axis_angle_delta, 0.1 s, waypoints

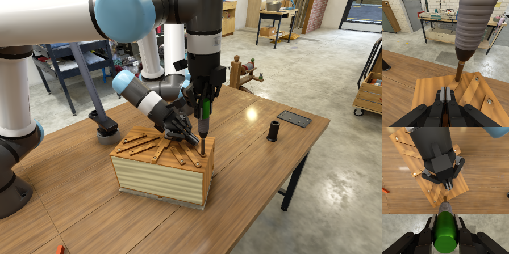R 528 69 336, 0 0 -100, 0 100 0, 31. L 470 78 200, 77 28 -57, 34 -94 0, 2. Camera 854 -306 619, -58 58 -57, 72 70 -3

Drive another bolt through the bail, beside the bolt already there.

right position: 0.0 0.0 -0.1; rotation: 0.94 0.32 -0.10 0.4; gripper: 2.1
left position: -0.1 0.0 0.3; rotation: -0.60 0.80 0.06 1.0; gripper: 1.0
